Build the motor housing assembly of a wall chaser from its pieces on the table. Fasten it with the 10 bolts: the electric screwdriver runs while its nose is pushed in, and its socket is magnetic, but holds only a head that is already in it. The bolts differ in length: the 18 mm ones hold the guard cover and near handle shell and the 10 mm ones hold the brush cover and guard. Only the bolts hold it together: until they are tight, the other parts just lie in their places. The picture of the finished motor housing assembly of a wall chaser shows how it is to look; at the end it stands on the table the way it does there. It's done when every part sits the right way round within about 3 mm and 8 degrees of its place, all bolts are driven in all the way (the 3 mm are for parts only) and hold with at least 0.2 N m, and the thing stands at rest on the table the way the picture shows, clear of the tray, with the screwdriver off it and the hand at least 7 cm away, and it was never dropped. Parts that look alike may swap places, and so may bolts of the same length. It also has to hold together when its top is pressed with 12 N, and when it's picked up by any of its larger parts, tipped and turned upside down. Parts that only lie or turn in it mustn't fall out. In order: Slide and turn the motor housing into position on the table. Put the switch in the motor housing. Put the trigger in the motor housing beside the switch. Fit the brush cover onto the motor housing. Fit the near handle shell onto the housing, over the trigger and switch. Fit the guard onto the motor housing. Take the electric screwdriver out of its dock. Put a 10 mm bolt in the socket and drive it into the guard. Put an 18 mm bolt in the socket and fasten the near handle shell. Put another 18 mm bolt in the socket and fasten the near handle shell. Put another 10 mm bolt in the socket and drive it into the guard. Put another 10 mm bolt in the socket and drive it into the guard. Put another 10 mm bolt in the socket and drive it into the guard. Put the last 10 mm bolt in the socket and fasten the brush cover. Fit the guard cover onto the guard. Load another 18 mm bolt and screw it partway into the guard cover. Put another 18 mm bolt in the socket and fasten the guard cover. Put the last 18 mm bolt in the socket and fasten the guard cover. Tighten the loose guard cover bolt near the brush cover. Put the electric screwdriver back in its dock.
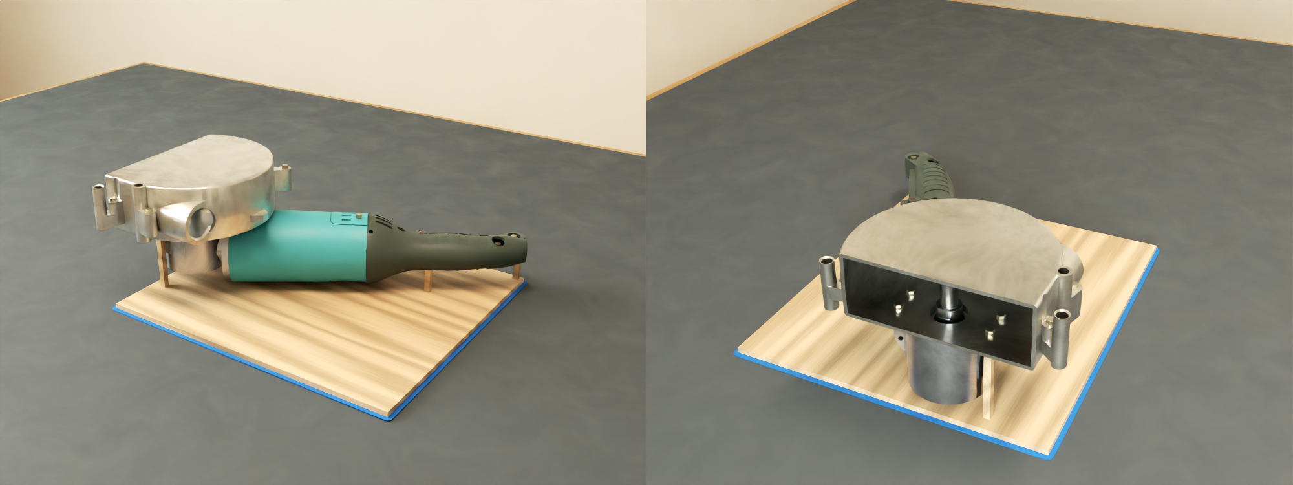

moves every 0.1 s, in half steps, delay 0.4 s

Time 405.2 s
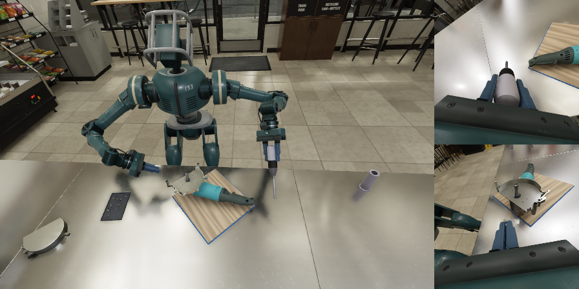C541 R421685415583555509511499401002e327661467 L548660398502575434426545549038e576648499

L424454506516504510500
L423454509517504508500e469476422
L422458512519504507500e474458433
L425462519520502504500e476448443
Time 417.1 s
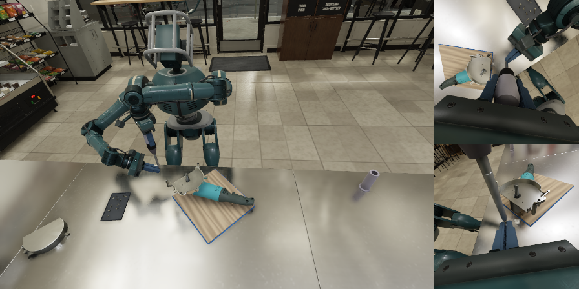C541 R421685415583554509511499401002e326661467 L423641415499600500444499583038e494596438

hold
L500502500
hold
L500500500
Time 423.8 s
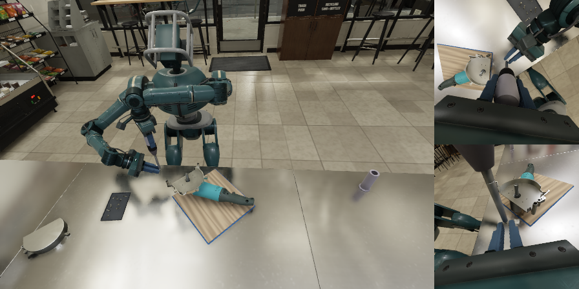C541 R421685415583555509511499401012e326661467 L423643415499600500444499583038e494598437

R439476486523508522500 L518470492
R431478483532514532503 L532472483
R427486481541518541500 L547482472
R426494477543522546496 L560492464
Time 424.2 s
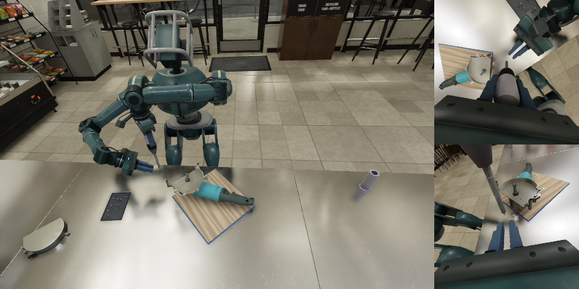C541 R413681414582556510510503401012e324658469 L423640415499600500444499583038e494597437

R428502472543526551500 L573508458
R429510469540528554500 L574520455
R427518465535530557500 L566532461499500498500
R427524465530532557500 L554540469
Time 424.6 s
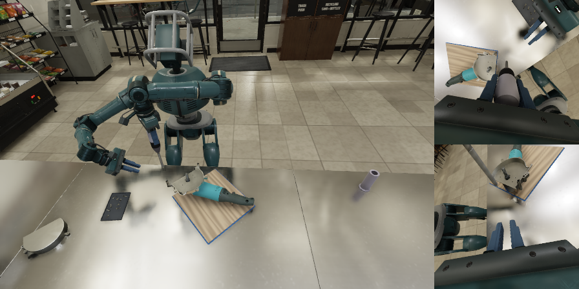C541 R398677410568571517495528404014e323651465 L430636411499600500444499583038e499595437

R431530464527536558500 L539544480
R437536463523536560503e535464456 L523542487
R441544463519536562500e536456455 L511536495
R446548463512536560496e542462457 L504528498e505512497
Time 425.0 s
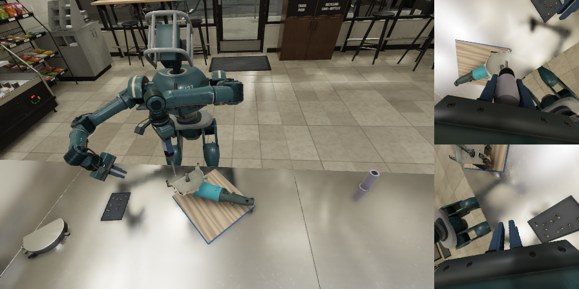C541 R383679403542587528461544419011e328645456 L445641403500600500444500583038e510599436

R449554466507534558500 L500518500
R457558469504530553500 L500506500
R468566477504524542500 L500504500
R479564483500516529500
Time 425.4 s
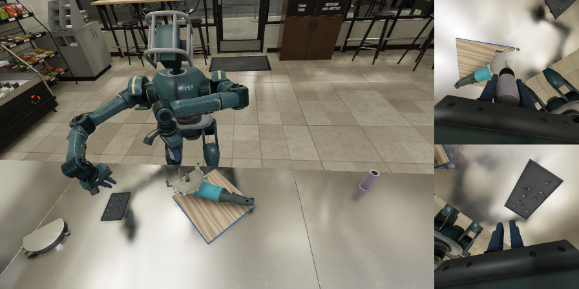C541 R369687396511593536425531441014e335638447 L450650400500600500444500583038e515604435

R487560491499508516500
R494552496499502507500
R499542498
R502532499
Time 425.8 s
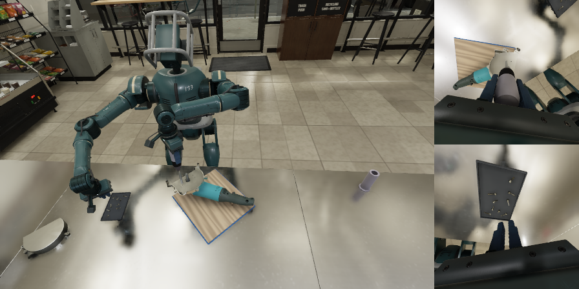C541 R361699390487591540409504460010e345638440 L450652400500600500444500583038e516605435

R502520499
R500510500
R500504500
hold
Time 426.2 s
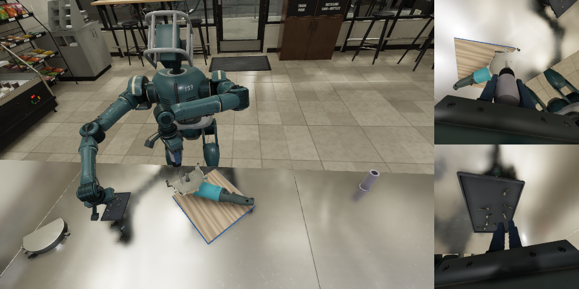C541 R360709389483590539408500461010e349643438 L450652400500600500444500583038e516605435

hold
hold
hold
hold
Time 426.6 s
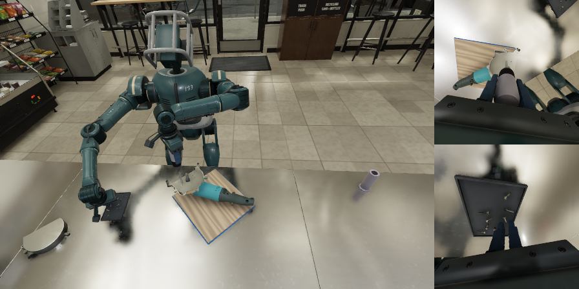C541 R360711389483590539408500461010e350644438 L450652400500600500444500583038e516605435

hold
hold
hold
hold
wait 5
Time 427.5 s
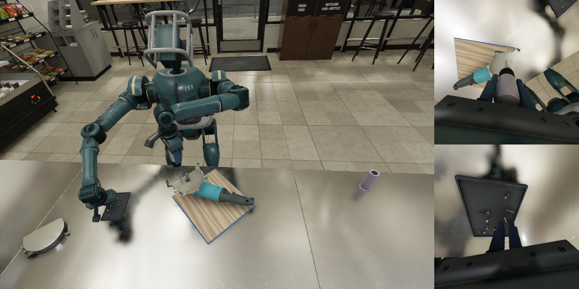C541 R360711389483590539408500461010e350644438 L450652400500600500444500583038e516605435

hold
hold
hold
hold
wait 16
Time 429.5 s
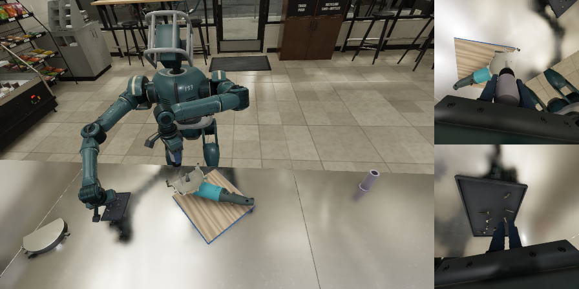C541 R360711389483590539408500461010e350644438 L450652400500600500444500583038e516605435

hold
hold
hold
hold
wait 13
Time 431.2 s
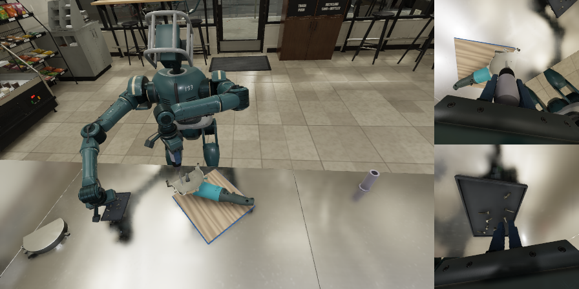C541 R360711389483590539408500461010e350644438 L450652400500600500444500583038e516605435

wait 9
R498504501
R499506503 L499500503
R499510503 L499502503
R500510500 L500502500
R500508500 L500502500
R500504500 L500502500
